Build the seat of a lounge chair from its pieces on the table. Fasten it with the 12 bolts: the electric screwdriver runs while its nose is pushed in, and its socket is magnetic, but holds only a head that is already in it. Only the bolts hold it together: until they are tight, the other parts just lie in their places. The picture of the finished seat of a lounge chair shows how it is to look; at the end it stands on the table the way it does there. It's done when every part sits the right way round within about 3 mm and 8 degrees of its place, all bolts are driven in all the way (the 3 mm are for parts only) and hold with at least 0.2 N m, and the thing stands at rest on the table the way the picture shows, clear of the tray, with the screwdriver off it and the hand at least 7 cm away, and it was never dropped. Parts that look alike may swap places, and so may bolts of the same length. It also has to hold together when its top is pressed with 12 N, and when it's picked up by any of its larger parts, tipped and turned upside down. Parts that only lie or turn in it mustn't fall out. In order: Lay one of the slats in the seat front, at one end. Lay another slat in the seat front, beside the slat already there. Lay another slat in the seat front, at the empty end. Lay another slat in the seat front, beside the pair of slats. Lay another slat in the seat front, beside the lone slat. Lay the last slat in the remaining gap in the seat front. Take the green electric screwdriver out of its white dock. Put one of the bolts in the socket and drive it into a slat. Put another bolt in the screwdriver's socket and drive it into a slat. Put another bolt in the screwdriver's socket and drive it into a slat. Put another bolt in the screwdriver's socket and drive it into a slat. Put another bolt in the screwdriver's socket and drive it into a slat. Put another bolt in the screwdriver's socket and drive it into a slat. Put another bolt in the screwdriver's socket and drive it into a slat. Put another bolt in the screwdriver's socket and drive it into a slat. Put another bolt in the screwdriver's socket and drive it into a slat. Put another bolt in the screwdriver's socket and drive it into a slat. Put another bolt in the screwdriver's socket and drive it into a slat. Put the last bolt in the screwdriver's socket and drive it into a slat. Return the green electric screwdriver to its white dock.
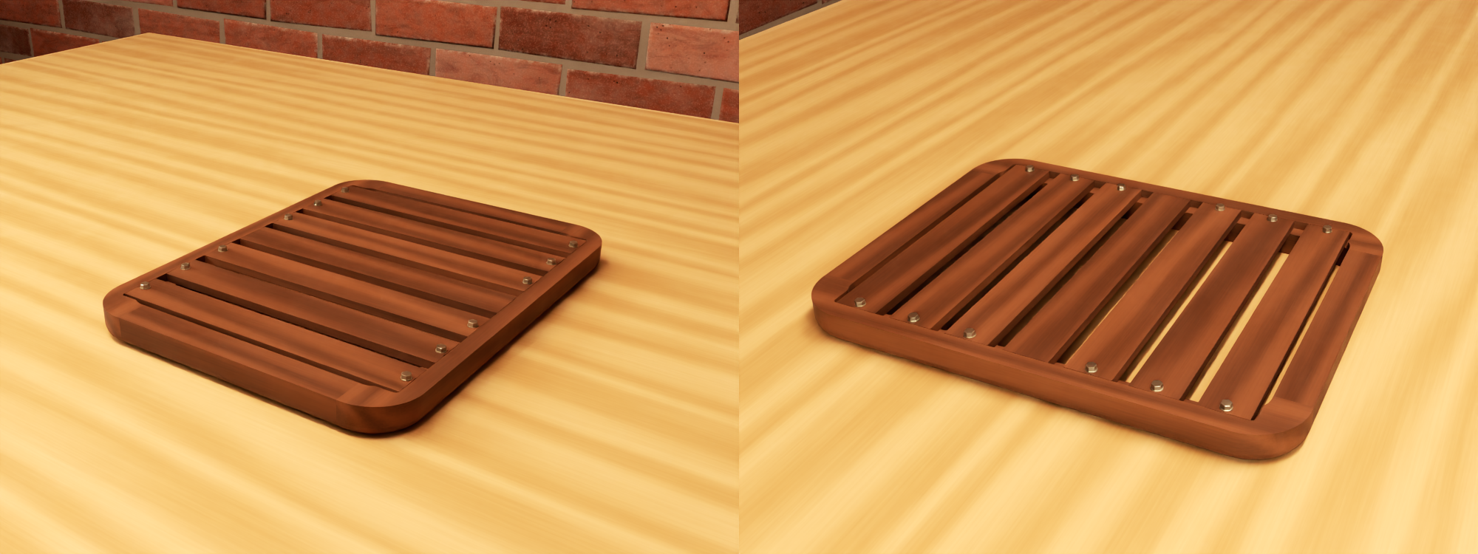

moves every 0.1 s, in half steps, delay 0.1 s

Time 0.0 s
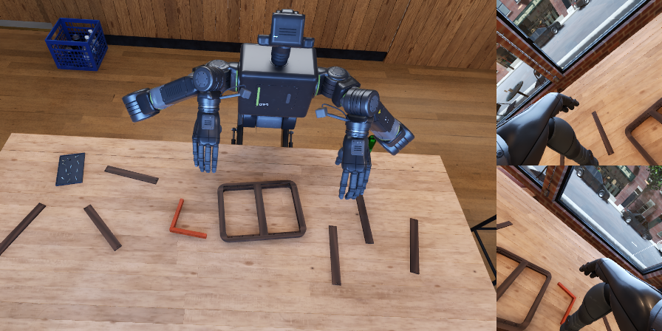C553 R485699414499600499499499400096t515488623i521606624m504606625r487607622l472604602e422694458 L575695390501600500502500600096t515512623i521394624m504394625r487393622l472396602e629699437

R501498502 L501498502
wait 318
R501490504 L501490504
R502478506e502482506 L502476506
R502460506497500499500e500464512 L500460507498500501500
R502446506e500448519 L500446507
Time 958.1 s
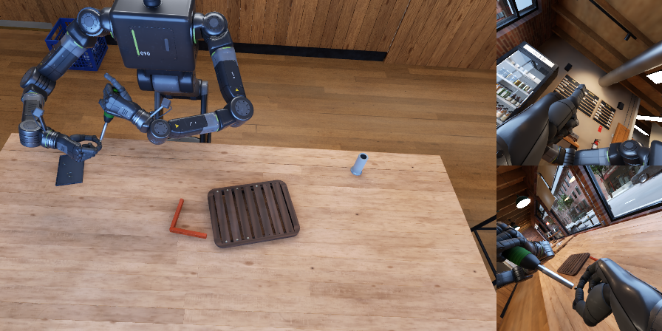C553 R384726445583531547551496414000t518541606i519554608m506545563r490543556l478542551e308724514 L398681470446488583563560550000t565405579i522465569m505468566r489472560l472461573e502719479

hold
hold
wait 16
Rt500506496
hold
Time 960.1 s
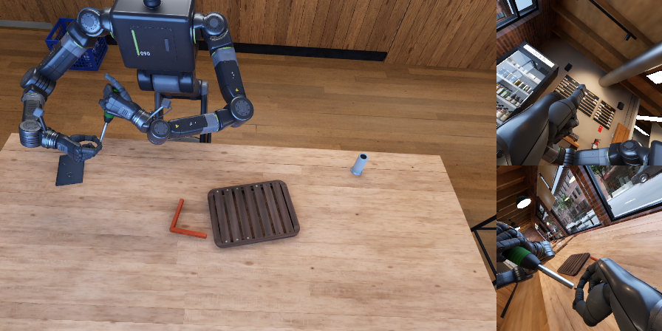C553 R384727445583531547551496414000t518542606i519554608m506545563r490543556l478542551e308724514 L398681470446488583563560550000t565405579i522465569m505468566r489472560l472461573e502719479

hold
hold
R504496502499500503500
R504494502
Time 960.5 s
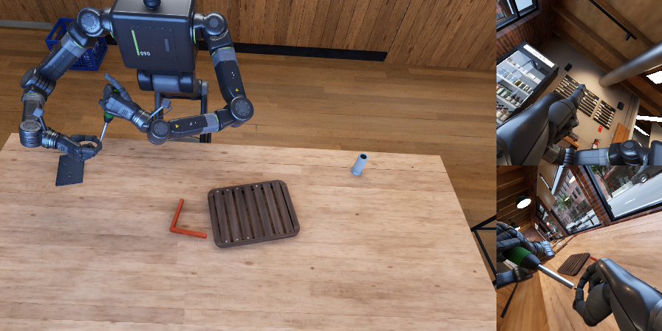C553 R384727445582531547551496414000t517542606i519554608m506545563r490543556l478542551e308724514 L398681470446488583563560550000t565405579i522465569m505468566r489472560l472461573e502719479

R504492502
R504492502
R502492503501496502500
R502492503504492502500
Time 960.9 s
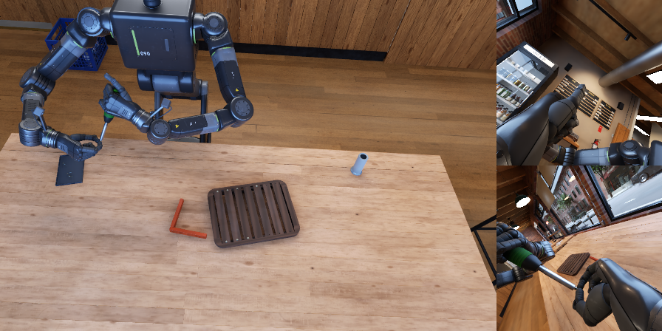C553 R384726445582532548552497414000t517542606i519554608m506545563r490543556l478542551e308723513 L398681470446488583563560550000t565405579i522465569m505468566r489472560l472461573e502719479

R502492503507488503500
R504492502508486504500
R504494499508482504500 L502498503
R506494498509482506500
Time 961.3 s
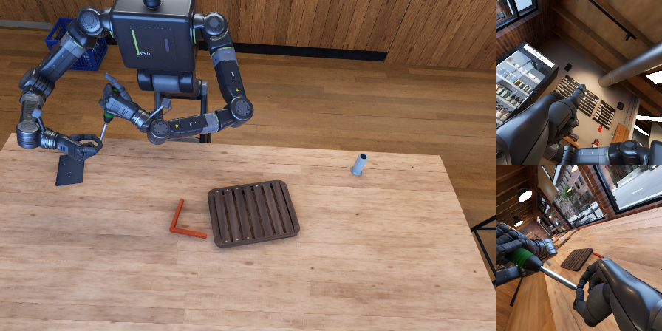C553 R384725445576531557559502420000t517542606i519554608m506545563r490543556l478542551e310722508 L398681470446488583563560550000t565405579i522465569m505468566r489472560l472461573e502718479

R507494500509480506500
R508496502506484506500
R505496504501496502500
R502496506496506498500
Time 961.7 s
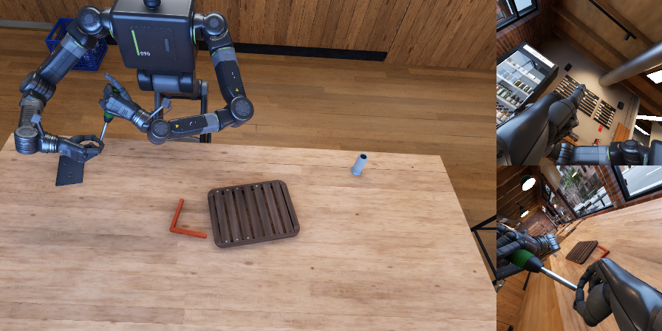C553 R385725445569530565567508426000t517542606i519554608m506545563r490543556l478542551e313721503 L398681470445488583563560550000t565405579i522465569m505468566r489472560l472461573e502718479

R500494507492514496500 Lr499498495
R501496504492516496500
R500500500
R499506498
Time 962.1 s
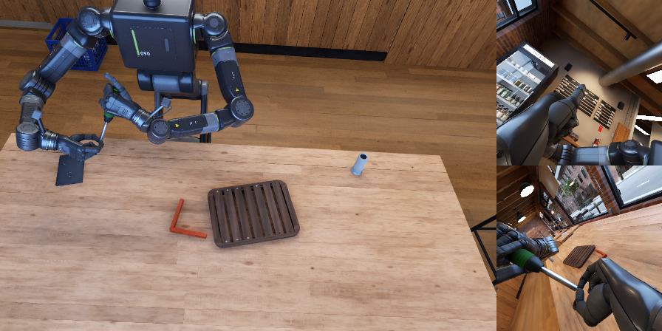C553 R385724445575531558560503420000t517542606i519554608m506545563r490543556l478542551e310722508 L398681470446488583563560550000t565405579i522465569m505468566r489473560l472461573e502718479

R497514495501496502500
R492518496502494503500
R492520496
R493518497
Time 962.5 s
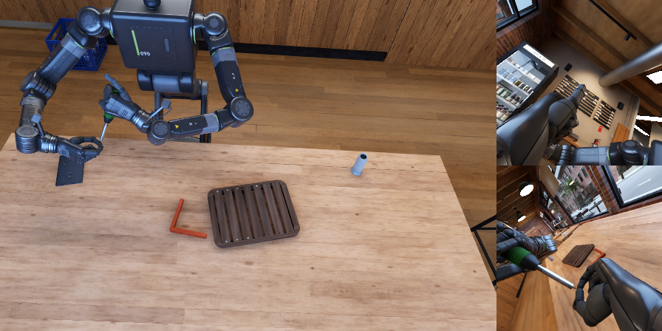C553 R383728444574531560562504422000t517542605i519552607m506545563r490543556l478542551e311722507 L398681470446488583563560550000t565405579i522465569m505468566r489473560l472461573e502719479

R497510499t501505497i501496498l500500499
hold
hold
hold
hold
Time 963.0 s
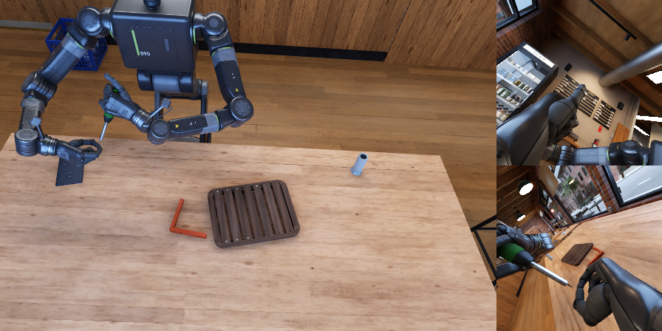C553 R383729444574531560562504422000t517542606i520552607m506545563r490543556l478542551e312723506 L398681470446488583563560550000t565405579i522465569m505468566r489473560l472461573e502719479

hold
hold
hold
hold
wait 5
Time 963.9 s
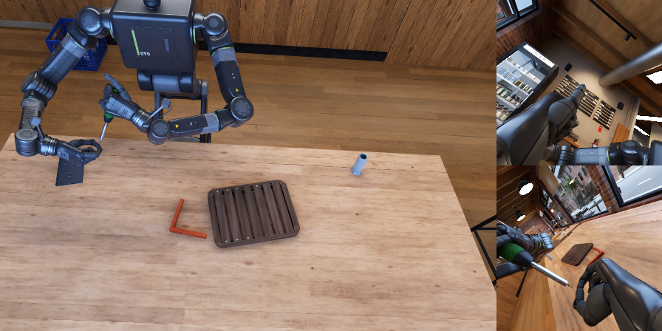C553 R383729444574531560562504422000t517542606i520552607m506545563r490543556l478542551e312723506 L398681470446488583563560550000t565405579i522465569m505468566r489473560l472461573e502719479

hold
hold
hold
hold
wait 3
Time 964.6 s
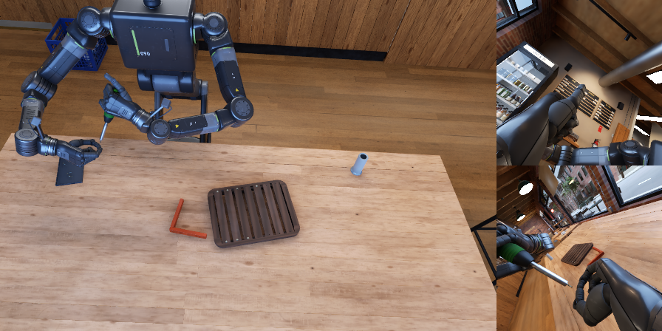C553 R383729444574531560562504422000t517542606i520552607m506545563r490543556l478542551e312723506 L398681470446488583563560550000t565405579i522465569m505468566r489473560l472461573e502719479

hold
hold
hold
hold
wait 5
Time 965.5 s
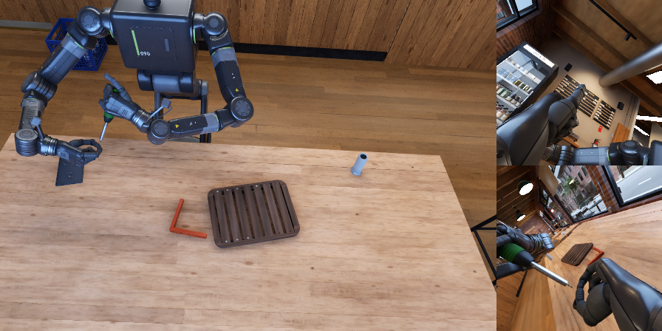C553 R383729444574531560562504422000t517542606i520552607m506545563r490543556l478542551e312723506 L398681470446488583563560550000t565405579i522465569m505468566r489473560l472461573e502719479

hold
hold
hold
hold
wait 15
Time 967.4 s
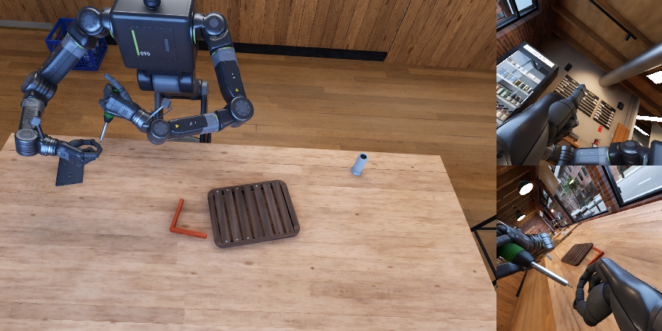C553 R383729444574531560562504422000t517542606i520552607m506545563r490543556l478542551e312723506 L398681470446488583563560550000t565405579i522465569m505468566r489473560l472461573e502719479

hold
hold
hold
hold
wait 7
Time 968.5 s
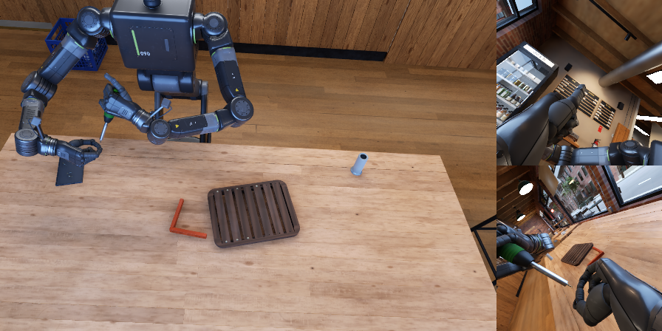C553 R383729444574531560562504422000t517542606i520552607m506545563r490543556l478542551e312723506 L398681470446488583563560550000t565405579i522465569m505468566r489473560l472461573e502719479

hold
hold
hold
R494500499
R482502495
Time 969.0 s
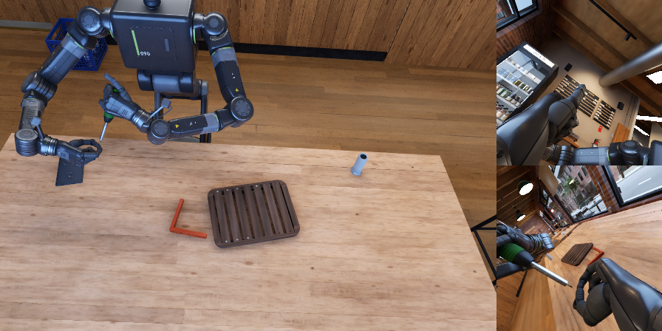C553 R382730444574531560562504422000t517542606i520552607m506545563r490543556l478542551e312723506 L398681470446488583563560550000t565405579i522465569m505468566r489473560l472461573e502719479

R463498488 L519500492500494500500
R449492483 L541504478503486501500
R453492490504508509500t501503498i500498499m500500502r500499501l501499501 L563508461506478498500
R470500505507516522500t500497500i499503500m500500506r500499502l501499503 L577510450508472497500
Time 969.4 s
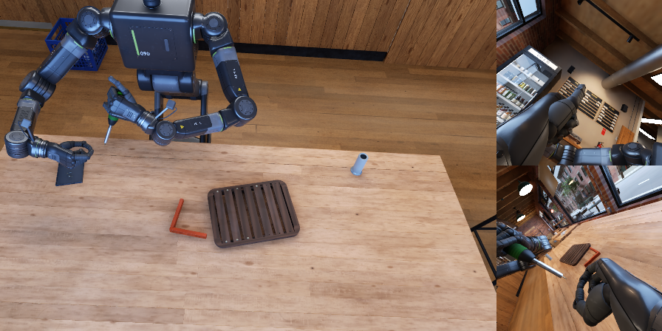C553 R374729441574532559561506421000t517542606i520552607m506545563r490543556l478541551e311720506 L404682465439486578559558556000t565405579i522465569m505468566r489473560l472461573e508719482

R482510519512526533500t500492501i498507501m500498508r500497506l501498507 L585514444509470499500
R480516525515532541500t500491501i499508501m500499505r500498508l500499505 L589516442509470499500
R477516527516536547500t500494501m500500502 L589518442509470499500
R478514524516536547500m500500502r500501503l500500502 L587518443509470499500
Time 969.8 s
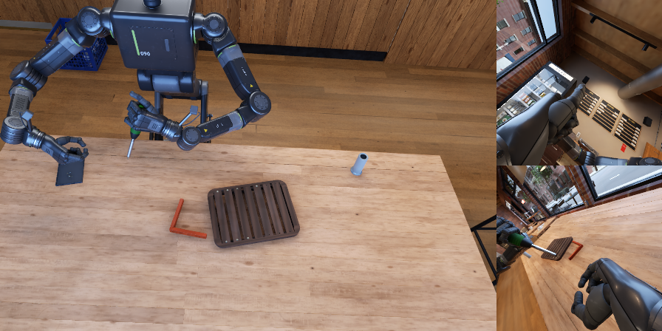C553 R370732444575546548539527412003t517534606i518560607m506543570r490540564l478540557e300713515 L420686453424482563546553571000t565405579i522465569m505468566r489473560l472461573e521720490

R479514523516536547500m500500502r500500502 L587518443509468499500
R478512521516538547500m500500502l500500502 L587516443511468498500
R478512521516538547500m500500502 L586514446511470498500
R478514521515538545500 L586514449509470496500
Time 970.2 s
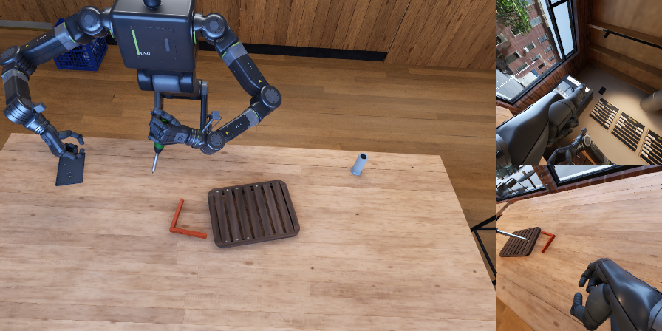C553 R366736447569562537509543410004t517533607i518561608m506543572r490540566l478539559e295705520 L434689442413479546532548582000t565405579i522465569m505468566r489473560l472461573e528720496

R478516524515540545500 L584518450508470497500
R477518527514542543500 L582520451509468499500
R476518530511542543500 L580518450509468499500
R476520530510544541500 L579514448511470498500
